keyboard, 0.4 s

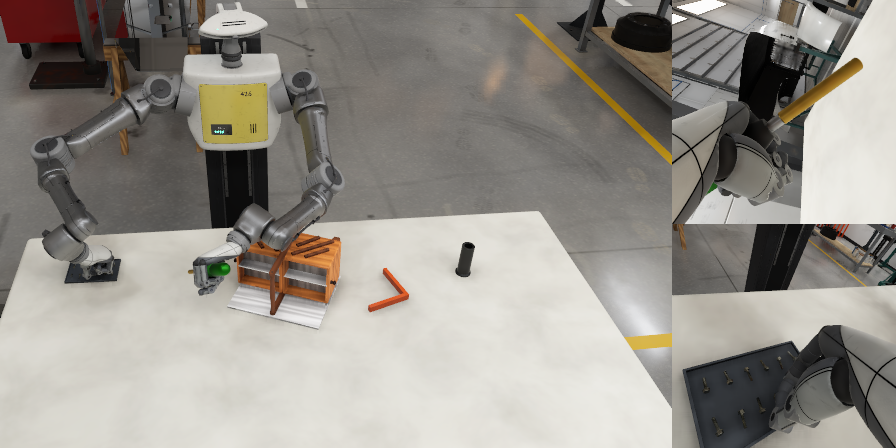R -652 1323 1457, -20 98 8, 69 8 72, 0, tips 19 46 121, 19 58 123, 7 47 75, -11 45 67. L -271 1153 1199, -4 73 -68, 87 36 34, 0, tips 22 -64 115, 22 -41 73, 6 -40 73, -10 -36 67. Base. Camera 1333, 3 60 80, 100 -5 0

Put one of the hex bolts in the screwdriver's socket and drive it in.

R> thumb -1 -6 1 index 0 6 1 middle 0 1 5 ring 0 -1 4 L> middle -1 0 0
